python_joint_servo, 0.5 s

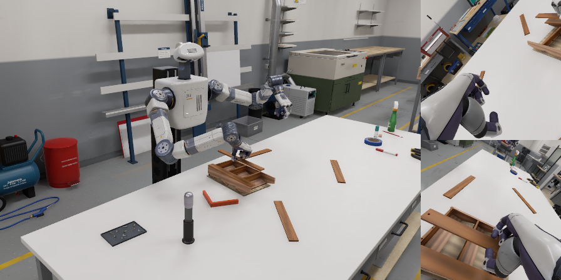R joints 50 26 -36 87 84 -91 -32, 535 -87 128, -21 9 -97, 18 98 5, 11, tips 16 28 107, 18 65 107, 6 45 63, -10 43 56, -21 42 51. L joints 41 65 -14 116 75 -89 13, 499 340 257, 0 0 -100, -94 35 0, 23, tips 16 -20 107, 17 -74 107, 6 -43 74, -10 -40 66, -21 -39 59. Torso joints 631. Base. Camera 1551 -1438 815, -63 70 -33, 74 67 3
right.servo_j([0.877, 0.458, -0.635, 1.527, 1.475, -1.591, -0.567])
right.gripper.move(0.011)
right.move_thumb(0.016, 0.028, 0.107)
right.move_index(0.018, 0.065, 0.107)
right.move_middle(0.006, 0.045, 0.063)
right.move_ring(-0.010, 0.043, 0.056)
right.move_little(-0.021, 0.042, 0.051)
left.servo_j([0.715, 1.133, -0.237, 2.025, 1.309, -1.552, 0.232])
left.gripper.move(0.023)
left.move_thumb(0.016, -0.020, 0.107)
left.move_index(0.017, -0.074, 0.107)
left.move_middle(0.006, -0.043, 0.074)
left.move_ring(-0.010, -0.040, 0.066)
left.move_little(-0.021, -0.039, 0.059)
torso.move(0.631)
base.move(0.000, 0.000, 0.000)

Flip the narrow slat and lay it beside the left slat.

right.servo_j([0.859, 0.474, -0.649, 1.550, 1.454, -1.584, -0.620])
right.gripper.move(0.000)
right.move_thumb(0.017, 0.045, 0.099)
right.move_index(0.020, 0.050, 0.099)
right.move_ring(-0.010, 0.042, 0.056)
right.move_little(-0.021, 0.041, 0.051)
left.servo_j([0.716, 1.132, -0.236, 2.024, 1.311, -1.552, 0.233])
left.gripper.move(0.024)
left.move_thumb(0.015, -0.020, 0.107)
left.move_index(0.016, -0.075, 0.107)
